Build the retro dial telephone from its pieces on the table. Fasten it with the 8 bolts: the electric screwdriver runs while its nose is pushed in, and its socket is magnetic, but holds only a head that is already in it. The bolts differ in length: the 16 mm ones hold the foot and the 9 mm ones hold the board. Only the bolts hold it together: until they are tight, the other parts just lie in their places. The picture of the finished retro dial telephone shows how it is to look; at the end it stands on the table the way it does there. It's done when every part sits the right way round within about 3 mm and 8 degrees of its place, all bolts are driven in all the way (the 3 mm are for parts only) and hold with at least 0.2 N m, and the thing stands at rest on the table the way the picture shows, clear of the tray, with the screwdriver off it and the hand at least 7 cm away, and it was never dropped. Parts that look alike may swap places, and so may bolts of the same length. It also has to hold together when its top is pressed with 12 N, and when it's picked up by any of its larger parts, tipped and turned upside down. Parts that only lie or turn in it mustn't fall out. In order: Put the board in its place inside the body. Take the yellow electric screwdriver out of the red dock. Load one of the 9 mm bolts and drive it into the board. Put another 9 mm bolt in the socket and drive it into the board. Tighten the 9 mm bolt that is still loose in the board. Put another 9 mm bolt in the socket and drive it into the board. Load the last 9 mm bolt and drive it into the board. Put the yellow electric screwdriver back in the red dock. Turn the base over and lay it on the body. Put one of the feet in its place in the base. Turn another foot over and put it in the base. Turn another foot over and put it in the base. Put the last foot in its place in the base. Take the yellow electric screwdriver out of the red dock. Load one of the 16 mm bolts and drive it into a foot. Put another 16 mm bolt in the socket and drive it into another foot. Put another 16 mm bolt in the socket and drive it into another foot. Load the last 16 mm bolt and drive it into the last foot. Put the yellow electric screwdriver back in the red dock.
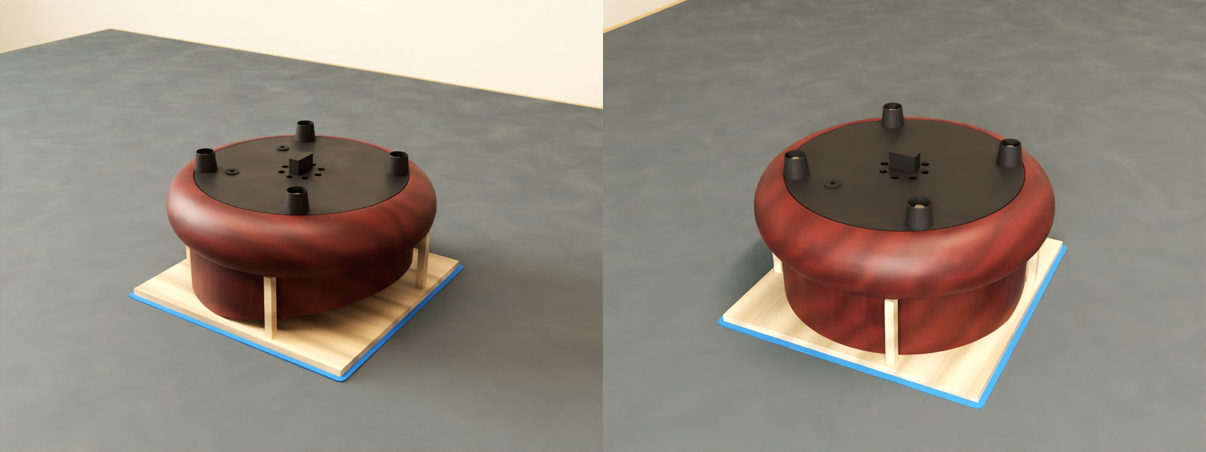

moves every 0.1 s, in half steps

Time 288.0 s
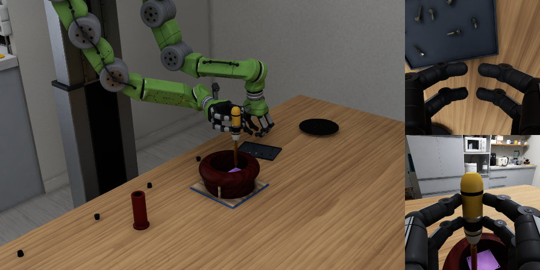C525 R520659621543498410410499457021t518481645i518519645m482519645r482481645e423631664 L544704690505600506424500565012t518514630i518486631m482487631r482513630e472635721

R497502501
hold
R498500499
hold
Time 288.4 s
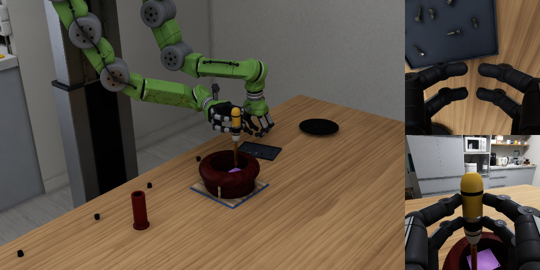C525 R520660621543498410410499457021t518481645i518519645m482519645r482481645e423631664 L544704690505600506424500565012t518514630i518486631m482487631r482513630e472635721

R497500501
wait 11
Ri499461477m499460476r499539477
Ri499461477m499460476r499539477
Ri499461477m499460476r499539477
Ri499461477m499460476r499539477
Ri499461477m499460476r499539477
R496498498t501528486i499461477m499460476r499539477
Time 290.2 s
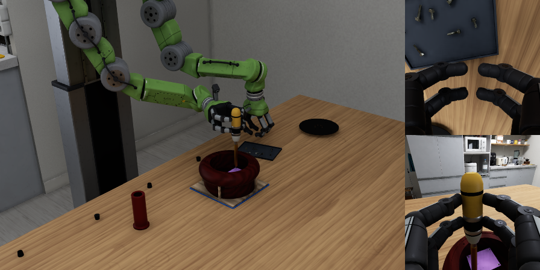C525 R520660621543498410410499457021t518481645i518519645m482519645r482481645e423631664 L544704690505600506424500565012t518514630i518486631m482487631r482513630e472635721

Ri499461477m499460476r499539477
R497500501i499461477m499460476r499539477
Ri499461477m499460476r499539477
Ri499461477m499460476r499539477
Ri499461477m499460476r499539477
